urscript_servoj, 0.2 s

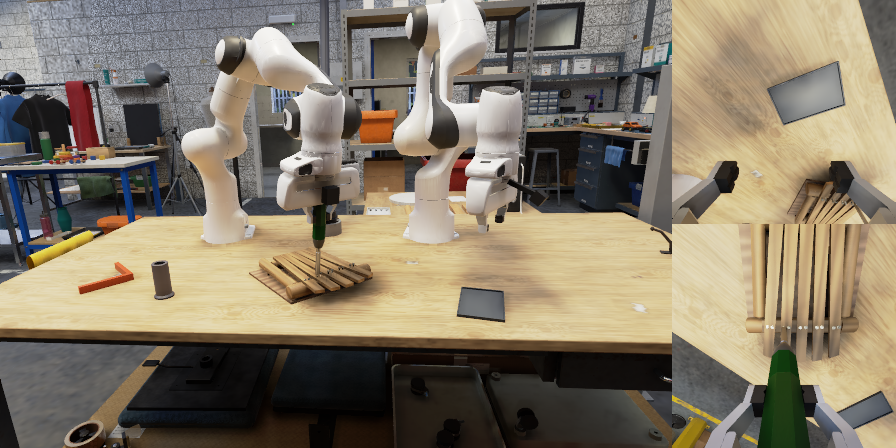R joints 68 30 -31 100 17 64 -10, 531 54 199, -11 -9 -99, -65 76 0, 29. L joints -19 1 9 143 0 36 -135, 520 440 180, -1 0 -100, 82 -57 0, 80. Camera 1460 198 436, -96 -11 -26, -10 99 -4
servoj([1.1892, 0.5238, -0.5409, 1.7457, 0.2927, 1.1106, -0.1686]) # right
rq_move(163) # right
servoj([-0.3368, 0.0168, 0.1647, 2.4936, -0.0014, 0.6356, -2.3511]) # left
rq_move(0) # left

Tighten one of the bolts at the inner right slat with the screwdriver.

servoj([1.1899, 0.5219, -0.5412, 1.7490, 0.2917, 1.1090, -0.1683]) # right
rq_move(255) # right
